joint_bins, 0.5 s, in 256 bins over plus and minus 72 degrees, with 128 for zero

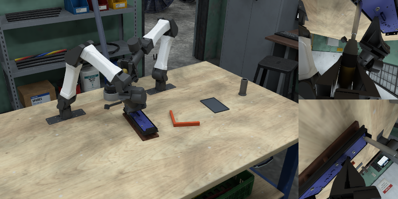R joints 32 20 102 48 47 -24, 298 -28 58, -26 64 -72, -79 29 54, 0. L joints 66 -22 132 4 96 -1, 227 -40 186, 46 -80 -40, 88 48 5, 36. Camera 1456 -687 853, -74 48 -48, 54 84 0

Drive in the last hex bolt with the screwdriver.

128 128 128 128 128 128 0 116 123 134 122 113 134 89
